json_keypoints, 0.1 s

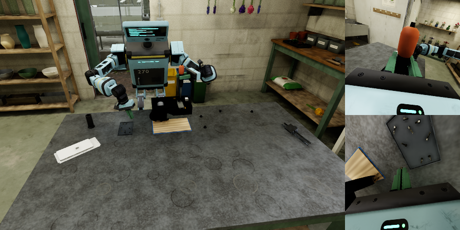R 606 -143 826, 6 30 -95, -28 -91 -30, 2. L 616 189 1110, 34 -94 0, -94 -34 0, 29. Base. Camera 1807 -1 1593, -84 10 -54, 12 99 0
{"right": {"points": [599.0, -179.2, 940.1, 609.5, -133.5, 829.1, 603.4, -153.3, 822.5]}, "left": {"points": [575.4, 301.7, 1110.0, 593.2, 180.5, 1110.3, 639.5, 197.3, 1110.1]}, "base": [0.0, 0.0, 0.000]}

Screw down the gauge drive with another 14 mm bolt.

{"right": {"points": [594.9, -187.2, 947.5, 605.8, -125.2, 844.9, 605.0, -143.1, 835.9]}, "left": {"points": [577.5, 284.7, 1125.4, 606.9, 167.9, 1125.7, 626.0, 174.5, 1125.6]}, "base": [0.0, -0.1, 0.000]}
